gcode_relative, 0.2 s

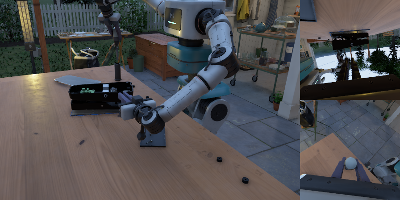R 350 -406 1036, -34 -37 -86, -73 68 0, 37. L 462 266 906, 17 -98 0, 98 17 0, 10. Base. Camera 646 1205 1282, -28 -88 -38, -95 30 0

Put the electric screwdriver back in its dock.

T1 G91 G1 X0.8 Y-0.5 Z-11.5 A-0.2 B0.1 C-0.9 S26.7
T2 G91 G1 X0.0 Y0.0 Z0.0 A0.0 B0.0 C0.0 S9.8
